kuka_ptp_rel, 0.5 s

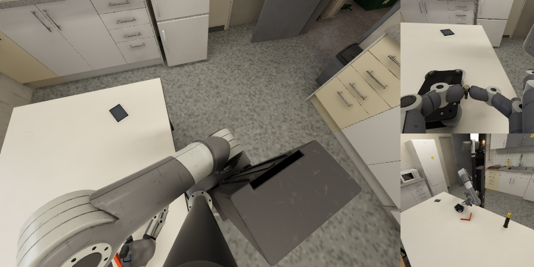R joints -93 50 35 106 -102 133 -144, 33 381 124, 88 -27 -39, -30 -96 -1, 7, tips 0 -17 158, 30 105 172, 0 13 160, -30 95 176. Torso joints 674. Base. Head -30 68. Camera -11 128 758, 32 -19 -93, -50 -87 0

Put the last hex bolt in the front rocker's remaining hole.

PTP_REL {A1 -0.95, A2 3.31, A3 -0.25, A4 0.11, A5 -0.86, A6 -2.12, A7 3.47}
GRIP(0.0)
